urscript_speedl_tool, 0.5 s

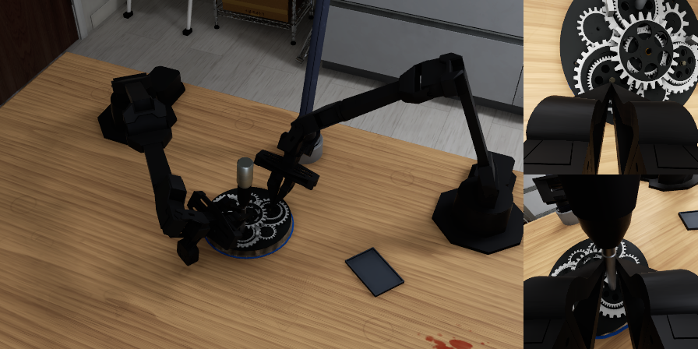R -57 1141 1098, 65 49 58, 61 11 -78, 11. L 13 1187 1182, -30 92 -27, -88 -16 45, 0. Camera 1231, -1 68 73, 100 1 0

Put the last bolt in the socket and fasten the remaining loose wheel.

speedl(in_tool([0.001, 0.000, 0.000, 0.00, 0.00, 0.00]), a=5) # right
rq_move(232) # right
speedl(in_tool([0.000, 0.000, 0.000, 0.00, 0.00, 0.00]), a=5) # left
rq_move(255) # left
